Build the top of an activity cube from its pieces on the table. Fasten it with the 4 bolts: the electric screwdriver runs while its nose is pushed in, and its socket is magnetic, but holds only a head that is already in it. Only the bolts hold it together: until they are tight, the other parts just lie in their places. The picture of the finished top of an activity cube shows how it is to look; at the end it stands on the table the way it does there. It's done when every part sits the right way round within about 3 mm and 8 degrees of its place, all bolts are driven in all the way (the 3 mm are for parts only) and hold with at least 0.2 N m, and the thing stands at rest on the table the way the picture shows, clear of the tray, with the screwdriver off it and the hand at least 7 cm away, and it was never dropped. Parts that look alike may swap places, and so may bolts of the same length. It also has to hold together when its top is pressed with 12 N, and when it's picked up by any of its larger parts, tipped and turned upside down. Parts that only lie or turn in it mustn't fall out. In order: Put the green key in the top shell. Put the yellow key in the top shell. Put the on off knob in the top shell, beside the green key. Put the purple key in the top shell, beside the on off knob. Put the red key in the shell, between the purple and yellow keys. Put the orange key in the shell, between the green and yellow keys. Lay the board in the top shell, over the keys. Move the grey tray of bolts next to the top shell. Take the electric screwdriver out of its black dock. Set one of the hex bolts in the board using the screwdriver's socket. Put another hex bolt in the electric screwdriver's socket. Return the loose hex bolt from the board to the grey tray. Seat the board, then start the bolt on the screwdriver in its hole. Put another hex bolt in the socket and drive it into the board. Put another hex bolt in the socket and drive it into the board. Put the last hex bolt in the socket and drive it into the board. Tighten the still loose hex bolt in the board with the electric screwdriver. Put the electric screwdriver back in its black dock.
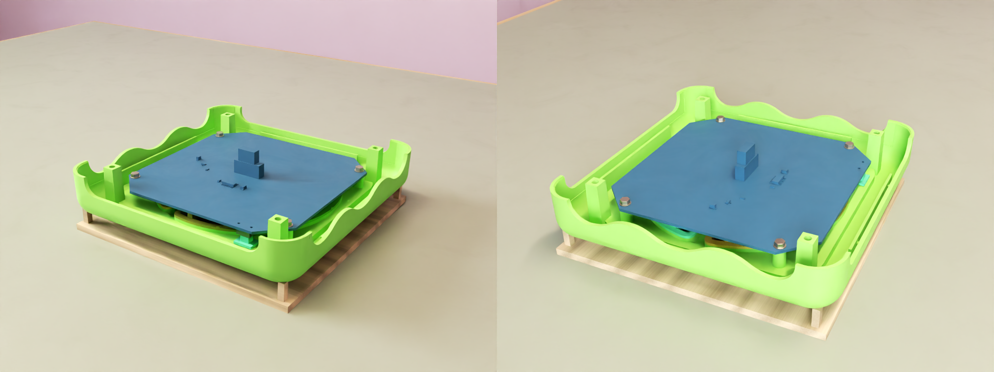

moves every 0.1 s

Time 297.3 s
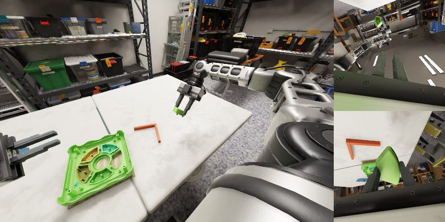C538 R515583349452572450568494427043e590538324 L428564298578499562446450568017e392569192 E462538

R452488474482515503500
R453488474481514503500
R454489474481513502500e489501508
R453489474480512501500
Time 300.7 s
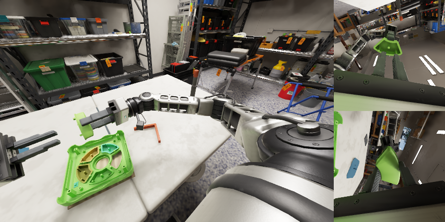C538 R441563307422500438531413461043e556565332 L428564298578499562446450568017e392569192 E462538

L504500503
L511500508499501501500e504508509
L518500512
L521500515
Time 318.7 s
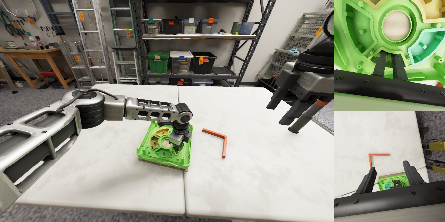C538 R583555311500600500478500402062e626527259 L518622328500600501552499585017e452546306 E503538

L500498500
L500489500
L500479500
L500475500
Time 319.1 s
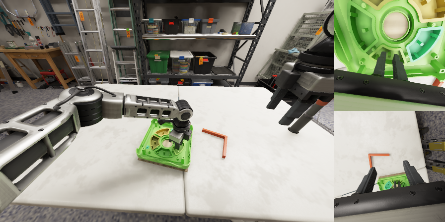C538 R583555311500600500478500402062e626527259 L518617328500600501552499585017e451543306 E503538

L500477500
L500486501
hold
hold
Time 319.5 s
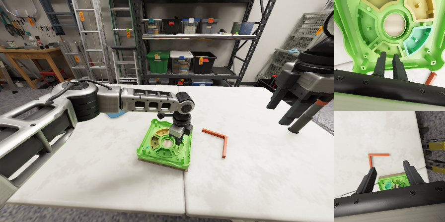C538 R583555311500600500478500402062e626527259 L518610328500600501552499585017e450540307 E503538

hold
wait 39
R500499500 L500499500
Re498507502
Re497511504
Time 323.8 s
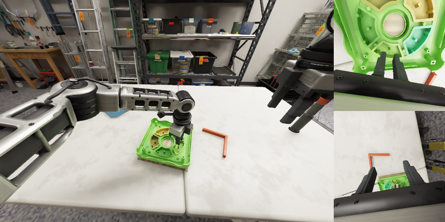C538 R583553311500600500478500402062e626525260 L518608328500600501552499585017e450538307 E503538

Re497511504
R500499500 L500500500
R500501500e498506502
Le501500500
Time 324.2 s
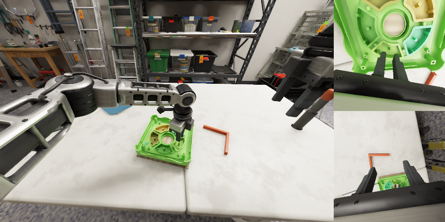C538 R584547311500600500478500403062e625523261 L518602328500600501552499585017e450535307 E503538

hold
hold
hold
hold
hold
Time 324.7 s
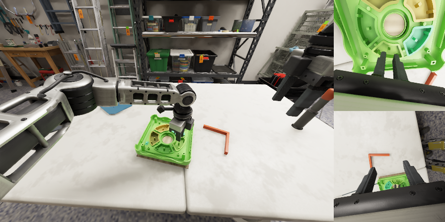C538 R584548311500600500478500402062e625524261 L518603328500600501552499585017e450535307 E503538

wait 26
L499499500
L494494499
L486489497
L471490494
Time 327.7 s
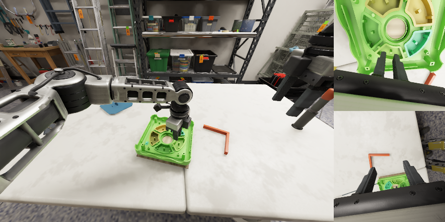C538 R584548311500600500478500402062e625524261 L513600327500600501552499585017e446534307 E503538

L458493491
L452494489
L451494489e454493488
L451495489499500501500
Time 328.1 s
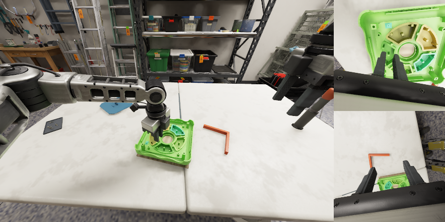C538 R584547311500600500478500402062e625523261 L492596323501600501552498585017e426530303 E503538

L451496489
L450495489
L450495490e456496473
L450495489
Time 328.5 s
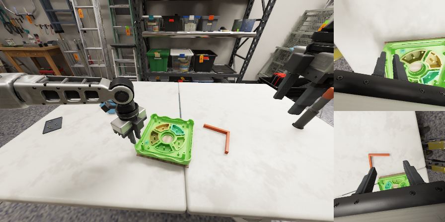C538 R584546311500600500478500402062e625523261 L470593318500600501552499585017e406528293 E503538

L451495488
L451495489
L451495489e466501462
L451495489
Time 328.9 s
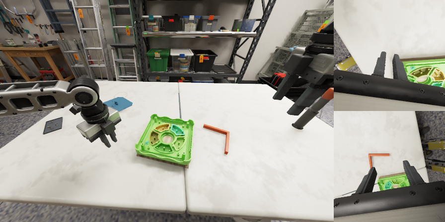C538 R583547311500600500478500402062e625525261 L449593312500600501552499585017e389531276 E503538

L451496489
R500501500 L452496489499500500500
L453494490
L453495490
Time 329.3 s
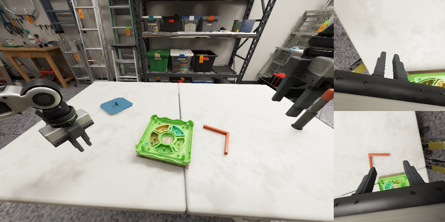C538 R583548311500600500478500402062e625524261 L427591308501600500552500585017e379533257 E503538

L455495491
L464496493
L474497494
L486499497
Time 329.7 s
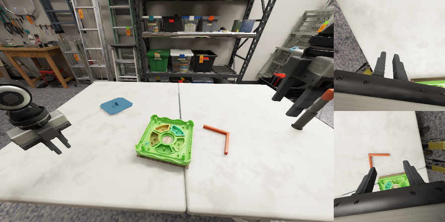C538 R583548311500600500478500402062e625524261 L413589304501600500552500585017e375535243 E503538

hold
hold
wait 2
L500500500
hold
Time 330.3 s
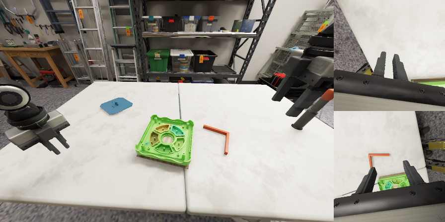C538 R583548311500600500478500402062e625524261 L413589304500600500552500585017e375536243 E503538

R501500499 L501500501 B500500496
R503500497500501500500 L503500503500501500500 B500500490
R507500495500502500500 L506500506500502500500 B500500483
R509500493500503500500 L508500508500502500500 B500500476
